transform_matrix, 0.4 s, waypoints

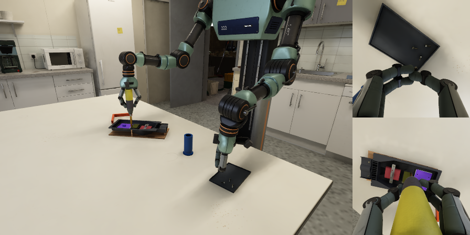R 569 -305 927, 4 2 -100, 87 -50 2, 27, tips 0 -22 145, 12 24 146, -12 21 146. L 509 260 811, 0 -12 -99, 76 64 -8, 0, tips 0 4 129, 12 -3 130, -12 -2 129. Base. Camera 996 618 1221, -59 -73 -35, -78 63 0
right matrix: 0.494 0.868 0.042 0.569 0.868 -0.495 0.023 -0.305 0.040 0.025 -0.999 0.927; gripper: 0.027; thumb: 0.000 -0.022 0.145; index: 0.012 0.024 0.146; middle: -0.012 0.021 0.146
left matrix: -0.649 0.761 0.000 0.509 0.755 0.644 -0.124 0.260 -0.094 -0.080 -0.992 0.811; gripper: 0.000; thumb: 0.000 0.004 0.129; index: 0.012 -0.003 0.130; middle: -0.012 -0.002 0.129
base: 0.000 0.000 0.000

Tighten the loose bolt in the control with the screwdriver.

right matrix: 0.496 0.868 0.040 0.569 0.867 -0.497 0.029 -0.305 0.045 0.020 -0.999 0.928; gripper: 0.013; thumb: 0.000 0.002 0.135; index: 0.012 0.001 0.138; middle: -0.012 0.006 0.141
left matrix: -0.650 0.760 -0.001 0.508 0.754 0.645 -0.123 0.260 -0.093 -0.081 -0.992 0.811; thumb: 0.000 -0.001 0.125; index: 0.012 0.001 0.128; middle: -0.012 0.002 0.127
